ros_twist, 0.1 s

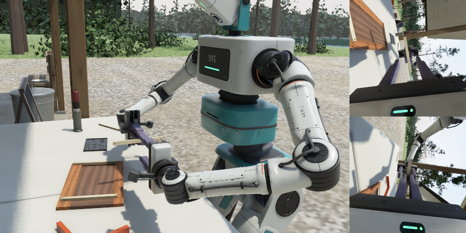R 380 -10 911, 1 100 0, 1 0 100, 10. L 400 71 910, 0 -100 0, 0 0 100, 56. Base. Camera 656 948 1257, -36 -90 -26, -93 37 2

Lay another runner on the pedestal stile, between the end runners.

right_twist: {linear: {x: 0.000, y: 0.000, z: 0.000}, angular: {x: 0.00, y: 0.00, z: 0.00}}
right_gripper: {position: 0.000}
left_twist: {linear: {x: 0.003, y: -0.020, z: 0.000}, angular: {x: 0.00, y: 0.00, z: 0.00}}
left_gripper: {position: 0.034}
cmd_vel: {linear: {x: 0.000, y: 0.000}, angular: {z: 0.00}}
